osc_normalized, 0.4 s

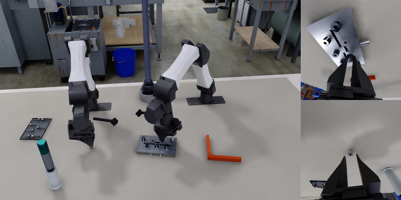R 356 -272 38, 5 -19 -98, 97 24 0, 31. L 361 29 40, 13 15 -98, -74 67 0, 15. Camera 1211 -80 847, -81 6 -58, 8 100 -1

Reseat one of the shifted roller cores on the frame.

[0.000, 0.000, 0.000, 0.000, 0.000, 0.000, 0.18, -0.007, 0.006, -0.043, 0.005, 0.006, 0.000, 0.68]
